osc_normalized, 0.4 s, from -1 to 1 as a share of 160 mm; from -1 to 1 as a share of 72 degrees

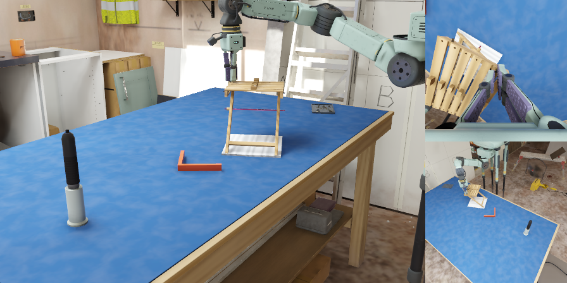R 774 190 227, -2 -1 -100, 83 -56 -1, 5. Base. Camera -122 1554 529, 56 -77 -32, -81 -58 -1

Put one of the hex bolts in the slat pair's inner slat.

[-0.013, 0.016, 0.000, -0.003, 0.000, -0.450, 1.00, 0.000, 0.000, 0.000]
